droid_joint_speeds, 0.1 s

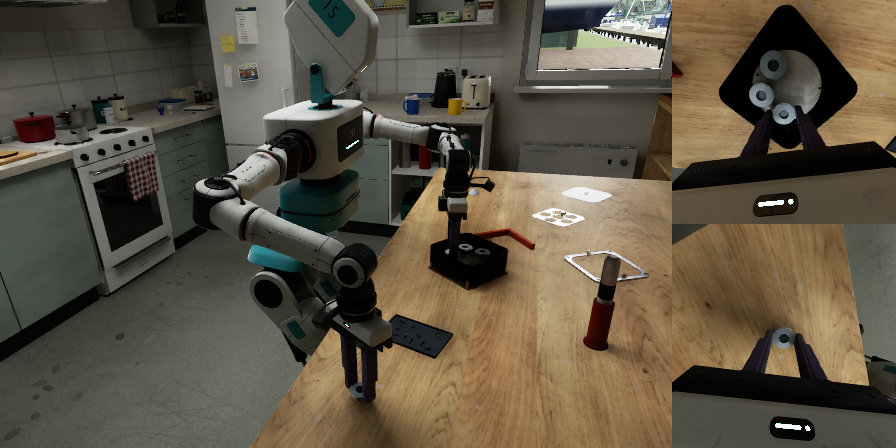R joints 76 89 -89 86 -89 76 117, 364 -586 30, 0 0 -100, -86 51 0, 41. L joints 80 8 -86 85 80 -92 90, 447 -20 61, 0 0 -100, 25 -97 0, 41. Torso joints 300. Base. Camera 602 -1221 650, -36 85 -39, 93 37 -5

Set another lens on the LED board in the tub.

[0.07, 0.06, 0.11, 0.06, -0.01, 0.17, 0.01, 0.99, 0.00, 0.01, 0.00, 0.02, 0.00, 0.00, 0.02, 0.56, 0.000, 0.000, 0.000, 0.00]
